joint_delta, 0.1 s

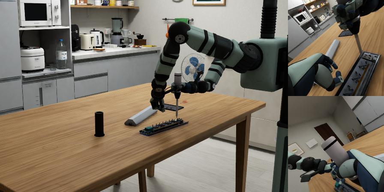R joints 89 4 37 94 -57 18 -5, 429 187 954, -31 95 3, 95 31 3, 0, tips 12 42 99, 18 42 102, 4 30 97, -10 36 99. L joints 130 47 2 111 -11 -6 -57, 461 254 837, -13 -28 -95, -90 43 0, 2, tips 14 -29 90, 15 -50 91, 6 -37 62, -9 -34 55. Torso joints 703. Base. Camera -592 1675 1326, 62 -75 -23, -77 -64 1

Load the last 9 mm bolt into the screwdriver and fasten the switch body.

R498499498499500500498500t511522487i498479485m500499499r500499499 L500500500500500500500499t500500500i500501500m500500500r500500500 B500500500
